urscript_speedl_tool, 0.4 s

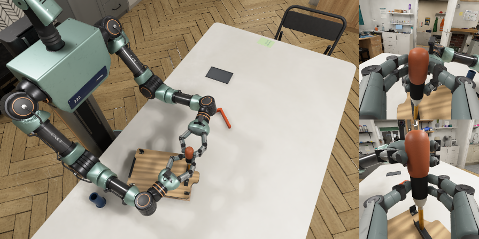R -12 883 397, 67 2 74, 74 2 -67, 22, tips 0 -20 145, 12 20 146, -12 20 146. L -5 834 408, -37 -1 -93, -93 -2 37, 28, tips 0 21 145, 12 -24 146, -12 -24 146. Base. Camera 1088, -4 83 56, 100 5 0

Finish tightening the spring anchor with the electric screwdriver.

speedl(in_tool([0.002, -0.001, 0.001, 0.14, 0.00, -0.01]), a=5) # right
rq_move(223) # right
set_thumb([0.000, -0.079, 0.041]) # right
set_index([0.000, 0.069, 0.029]) # right
set_middle([0.000, 0.069, 0.029]) # right
speedl(in_tool([0.000, 0.001, 0.001, 0.13, 0.00, 0.00]), a=5) # left
rq_move(229) # left
set_thumb([0.000, 0.000, 0.000]) # left
set_index([0.000, 0.000, 0.000]) # left
set_middle([0.000, 0.000, 0.000]) # left
set_base([0.000, 0.000, 0.000])
